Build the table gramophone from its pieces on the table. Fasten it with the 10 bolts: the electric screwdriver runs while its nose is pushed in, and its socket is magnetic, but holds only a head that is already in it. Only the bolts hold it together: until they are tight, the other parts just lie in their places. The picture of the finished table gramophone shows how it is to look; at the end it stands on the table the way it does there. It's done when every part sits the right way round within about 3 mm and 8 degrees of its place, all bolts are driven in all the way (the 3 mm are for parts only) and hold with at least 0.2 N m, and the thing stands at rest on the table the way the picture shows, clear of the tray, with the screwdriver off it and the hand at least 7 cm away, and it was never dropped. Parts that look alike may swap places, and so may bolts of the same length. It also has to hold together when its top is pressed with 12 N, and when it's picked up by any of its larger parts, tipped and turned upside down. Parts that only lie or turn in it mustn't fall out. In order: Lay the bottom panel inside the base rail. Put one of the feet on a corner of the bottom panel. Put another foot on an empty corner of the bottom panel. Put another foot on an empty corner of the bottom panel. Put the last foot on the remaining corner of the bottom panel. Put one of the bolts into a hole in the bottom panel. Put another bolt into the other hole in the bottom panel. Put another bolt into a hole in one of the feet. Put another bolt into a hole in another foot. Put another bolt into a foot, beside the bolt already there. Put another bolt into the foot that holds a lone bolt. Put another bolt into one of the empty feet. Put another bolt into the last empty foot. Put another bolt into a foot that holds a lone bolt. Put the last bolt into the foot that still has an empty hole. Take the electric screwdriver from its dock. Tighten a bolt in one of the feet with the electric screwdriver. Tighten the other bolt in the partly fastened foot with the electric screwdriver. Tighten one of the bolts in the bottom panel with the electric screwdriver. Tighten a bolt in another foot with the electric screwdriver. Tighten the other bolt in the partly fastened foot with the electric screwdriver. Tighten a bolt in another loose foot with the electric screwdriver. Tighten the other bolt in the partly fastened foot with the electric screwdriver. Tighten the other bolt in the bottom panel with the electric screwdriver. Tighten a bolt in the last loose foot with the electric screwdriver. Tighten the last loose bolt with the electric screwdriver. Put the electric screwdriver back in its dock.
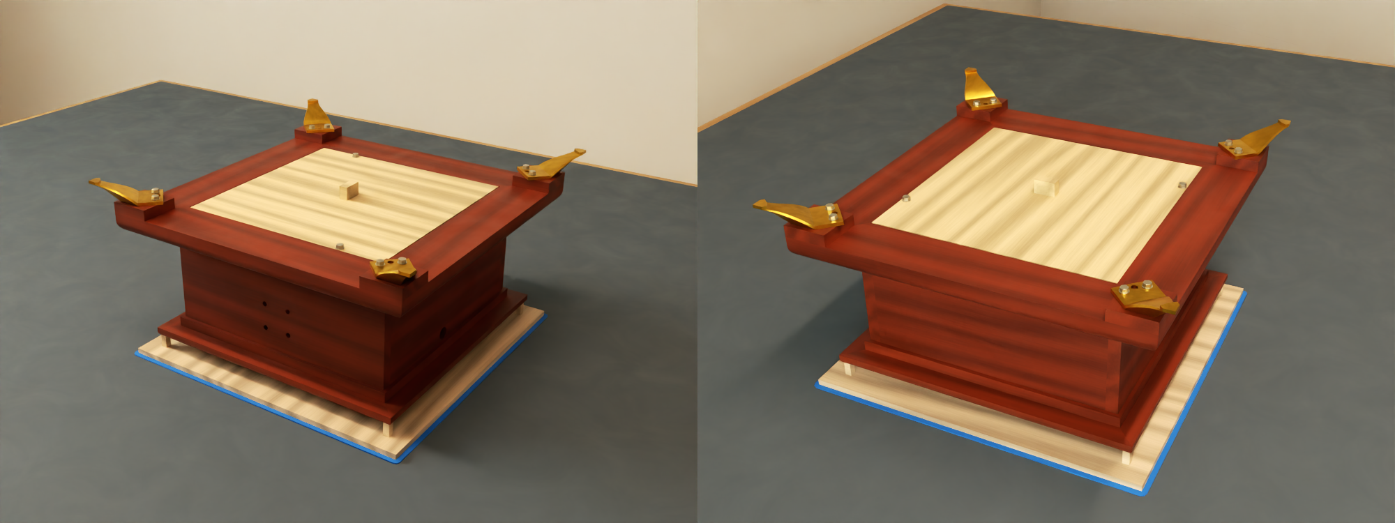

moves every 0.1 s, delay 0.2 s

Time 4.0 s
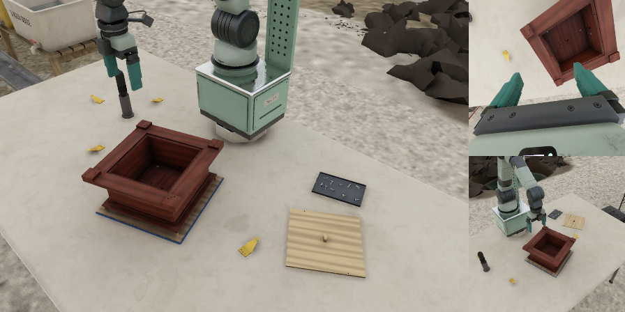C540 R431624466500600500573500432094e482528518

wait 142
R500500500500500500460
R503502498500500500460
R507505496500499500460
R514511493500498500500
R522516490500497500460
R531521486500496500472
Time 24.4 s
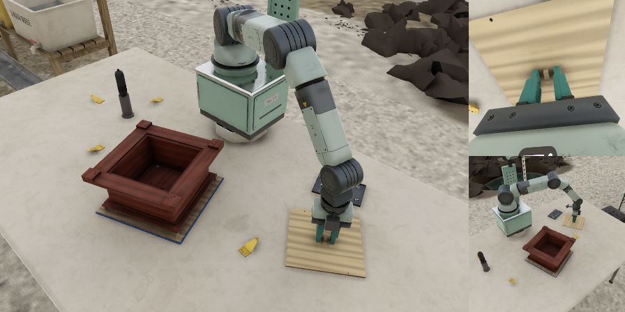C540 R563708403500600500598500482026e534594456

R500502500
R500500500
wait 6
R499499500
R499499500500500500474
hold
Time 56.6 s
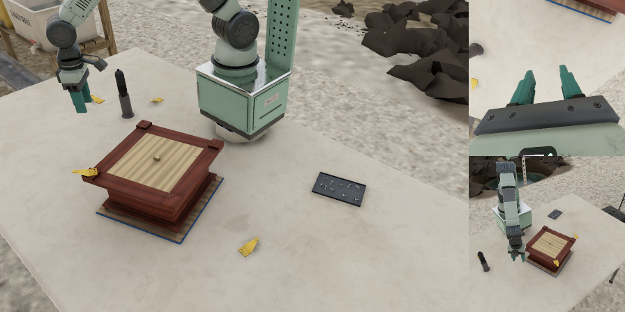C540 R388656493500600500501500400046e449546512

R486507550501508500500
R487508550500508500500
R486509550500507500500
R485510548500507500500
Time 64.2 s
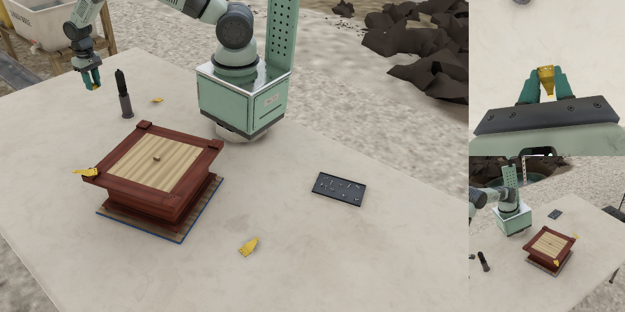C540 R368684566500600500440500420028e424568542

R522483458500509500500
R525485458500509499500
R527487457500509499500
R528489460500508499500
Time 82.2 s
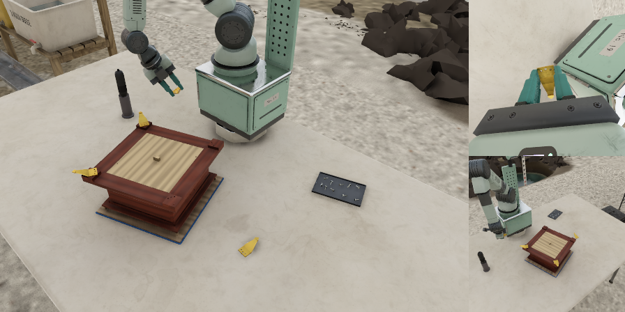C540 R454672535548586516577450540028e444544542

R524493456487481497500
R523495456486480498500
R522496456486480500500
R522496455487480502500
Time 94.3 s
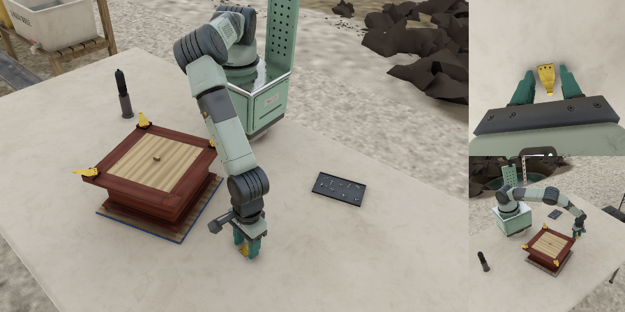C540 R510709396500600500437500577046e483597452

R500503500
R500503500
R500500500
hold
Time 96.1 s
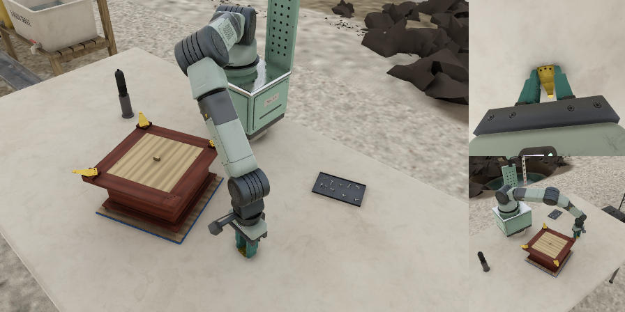C540 R510710396500600500437500577028e483598452

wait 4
R500499500
R500498500
R500495500
R500492500
R499484500500501500500
R496468501500506500500
R492456503500512500500
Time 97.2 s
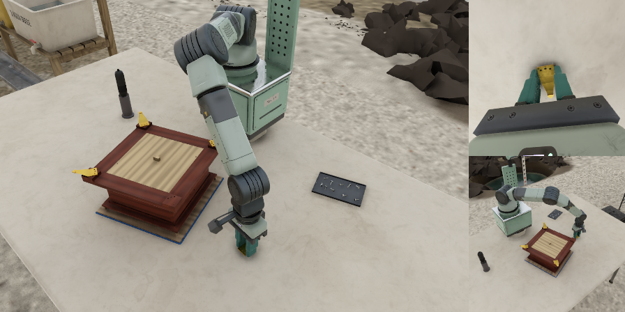C540 R510707396500600500437500578028e483595453

R487454503500519500500
R481457504501525500500
R477464505501528500500
R474469505500530500500
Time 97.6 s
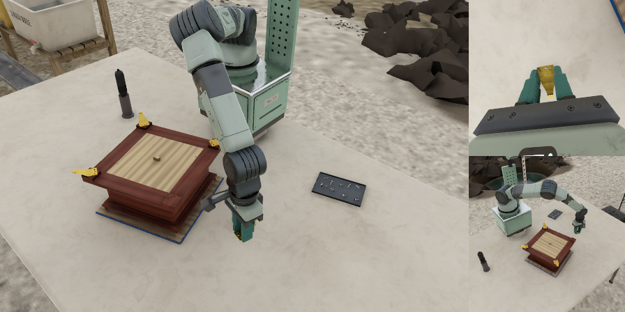C540 R505689397500600500456500590028e480579459

R472473506500531500500
R470478507501531500500
R470481507500531500500
R468484507500532500500
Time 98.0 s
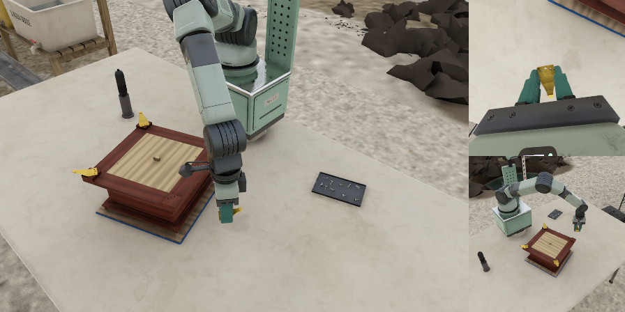C540 R494676400500600500500500600028e477569465

R469487507500532500500
R468490506500533500500
R470493506500533500500
R473496506500532500500
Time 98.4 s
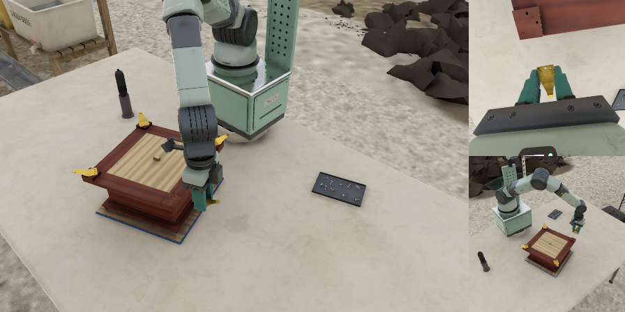C540 R480669403500600500547500588028e474564470

R473497506500533500500
R477499506500530500500
R481501505500525500500
R489502503500517500500
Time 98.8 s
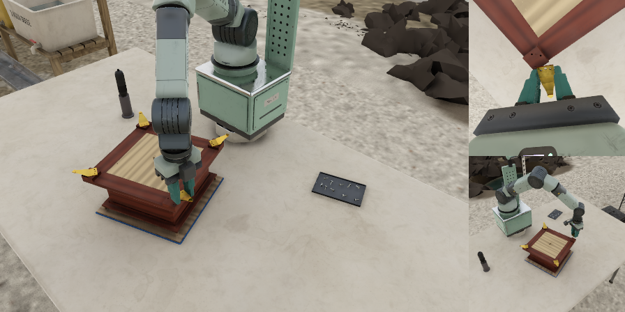C540 R468668405500600500583500555028e472562472

R495503501500508500500
R500503500
R500502500
hold
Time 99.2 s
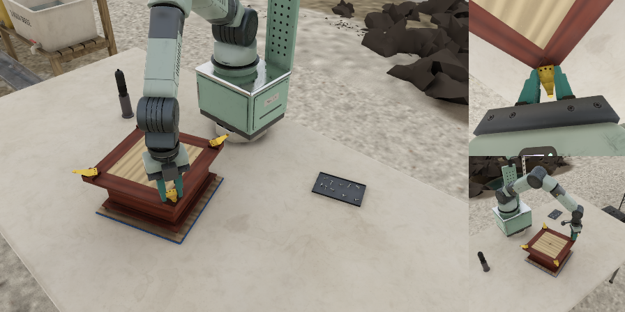C540 R464669406500600500593500536028e472562472

hold
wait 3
R500501500
R501505499
R501508498
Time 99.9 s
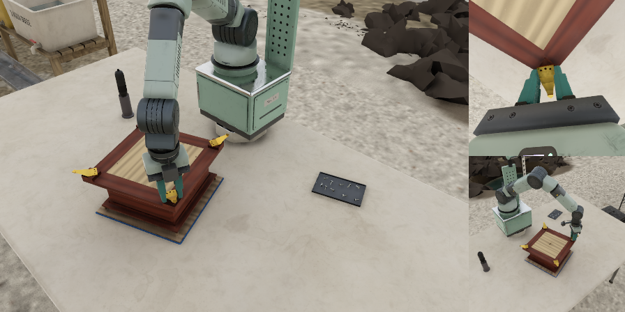C540 R464669406500600500593500537028e472562472

R500506499
R500504500500501500500
R500503501
R500502501
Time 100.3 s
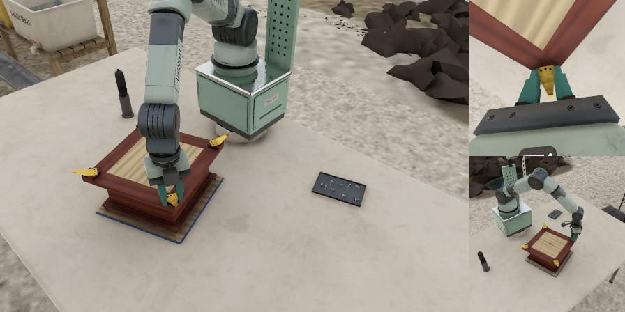C540 R464672406500600500593500536028e472564471

R500502500
R500502500
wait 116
R500501500
R500500500
R500499500
hold
R500500500500500500514
R500500500500500500510
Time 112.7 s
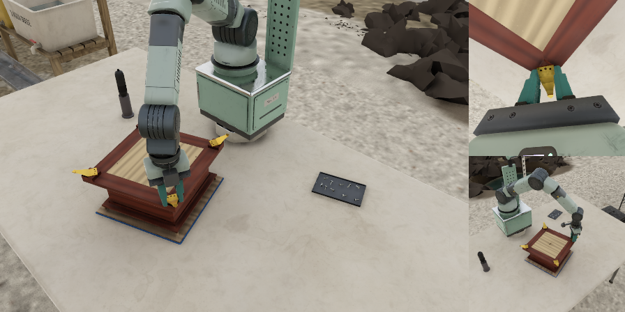C540 R464672406500600500593500536028e472564470

hold
hold
hold
hold
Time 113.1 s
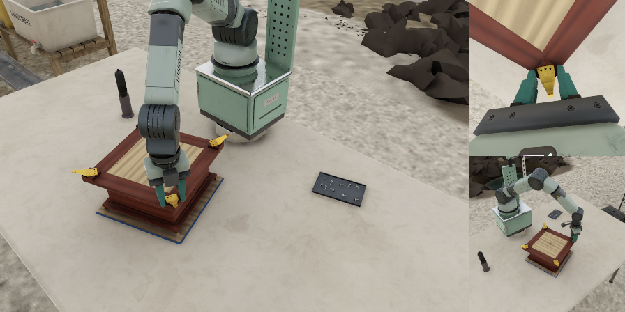C540 R464672406500600500593500536038e472564470

R500499500
R500498500
R500496500
R500492500
R501488500500500500530
R503484501
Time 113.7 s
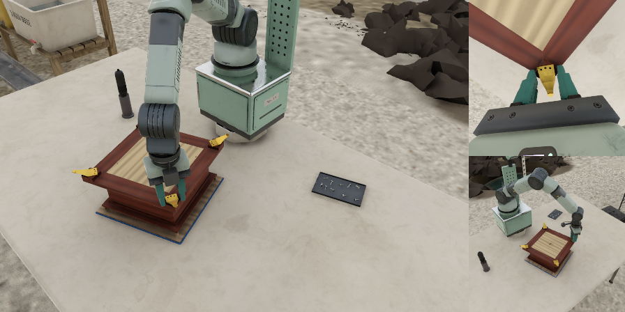C540 R464671406500600500593500536038e472563471

R514484504500497499500
R532485508499493498500
R546489511499491498500
R550493512499491498500
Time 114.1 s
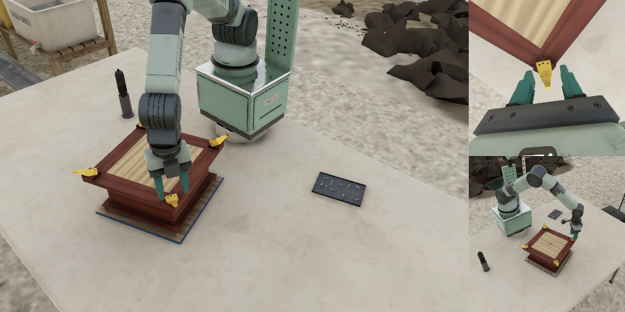C540 R468664407501600500592499539062e475557474

R553496512499491498500
R552497512499492498500
R554499513499493498500
R553500514499493498500
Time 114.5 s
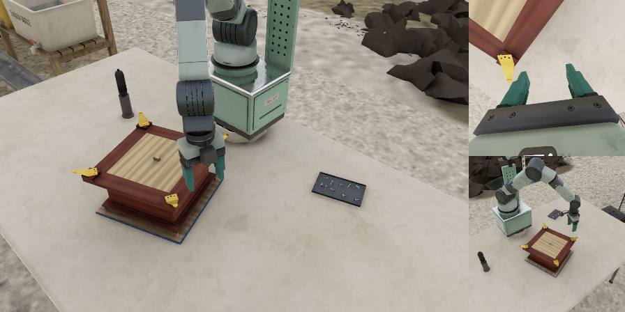C540 R490662413504600498586497551068e483551477

R551501513499493498500
R553501513499492498500
R551502513499493498500
R552505513498493498500
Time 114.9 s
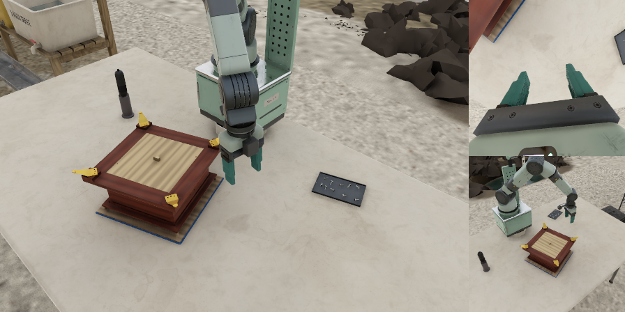C540 R513662418507600497580496560068e493548478

R551507512498493498500
R551509512499493499500
R552510513499493499500
R550511513498493498500
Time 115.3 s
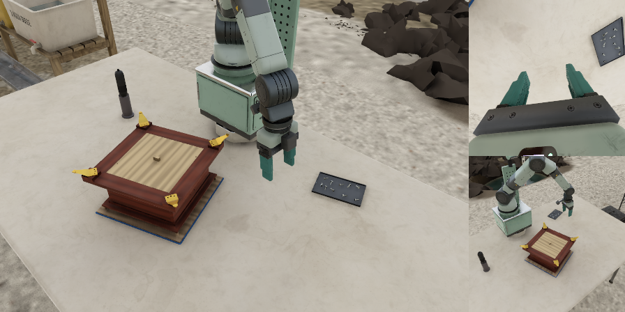C540 R536664424510599495573496568068e503548477

R550513513498493498500
R551515513498493498500
R550516512498493498500
R550517512498493499500
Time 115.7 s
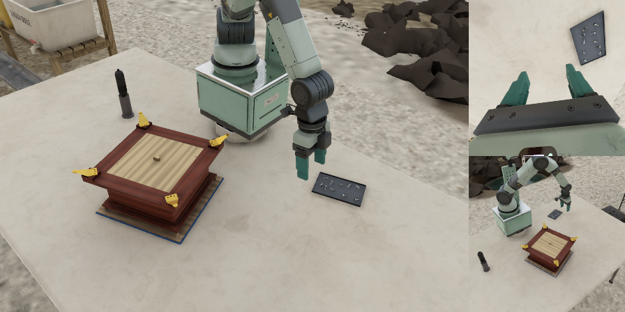C540 R558669430512599494565496576068e516552475

R549519512498493499500
R549521513498493498500
R544524511498493498500
R543529510498493499500
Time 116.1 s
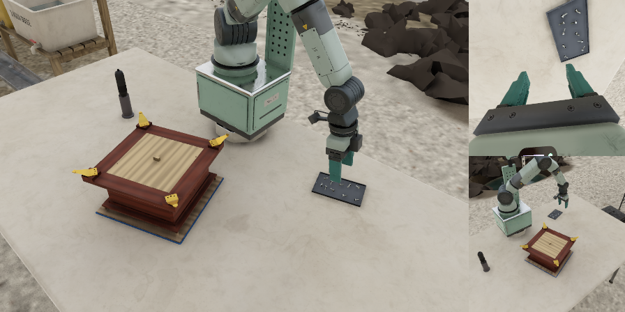C540 R580677436515599493557497582068e531559473

R538534508498493499500
R535538507498493498500
R529539506498494498500
R518536505
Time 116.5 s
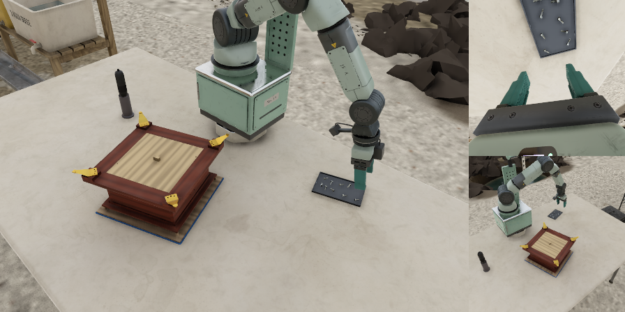C540 R597691440517598492547499588068e546571471

R509528503499499500500
R503516501
R501506501
R500501500
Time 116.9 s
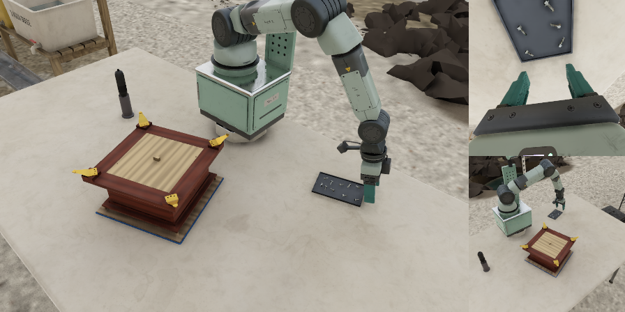C540 R604705442518598491543500590068e553581471

hold
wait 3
R500502501
R500506501
R499508501
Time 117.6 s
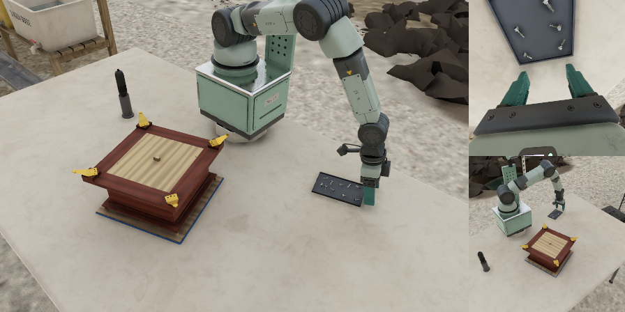C540 R605705442518598491544500590068e553581471

R499507501
R498504502
R497501502
R497500502
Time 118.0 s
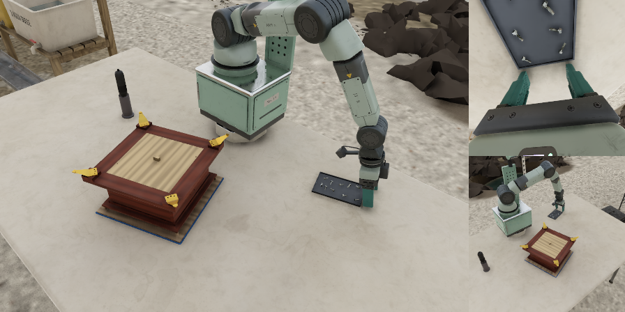C540 R604708442518598491544500590068e554583470

R497500502
R497500502
R495500502
R493500503
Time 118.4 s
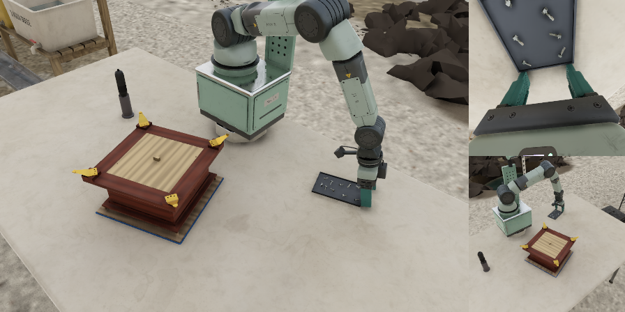C540 R603708443519598491543500590068e554582471

R491501504
R489502505
R487503506501500501500
R485503507
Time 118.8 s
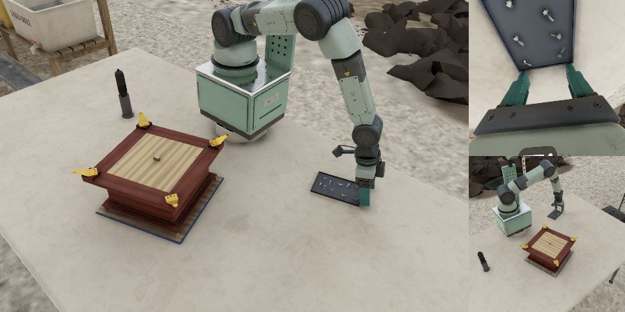C540 R602708444520598491543500590068e553581471

R484503508
R483503508
R485502507
R485502508
